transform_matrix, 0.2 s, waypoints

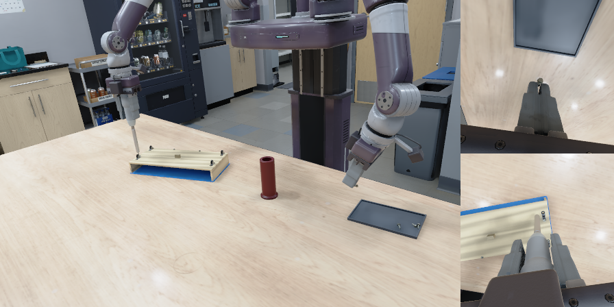R 562 -230 200, 1 0 -100, 43 -90 0, 35. L 348 427 80, 3 -40 -91, 99 13 -2, 2. Base. Camera 1031 804 487, -59 -70 -39, -73 67 -10
right matrix: 0.902 0.432 0.010 0.562 0.432 -0.902 0.003 -0.230 0.011 0.002 -1.000 0.200; gripper: 0.035
left matrix: -0.125 0.992 0.028 0.348 0.906 0.126 -0.403 0.427 -0.404 -0.025 -0.915 0.080; gripper: 0.002
base: 0.000 0.000 0.000

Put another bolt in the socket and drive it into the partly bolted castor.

right matrix: 0.902 0.432 0.011 0.562 0.432 -0.902 0.004 -0.230 0.011 0.001 -1.000 0.201; gripper: 0.000
left matrix: -0.290 0.957 0.015 0.351 0.863 0.268 -0.428 0.397 -0.413 -0.112 -0.904 0.093; gripper: 0.005
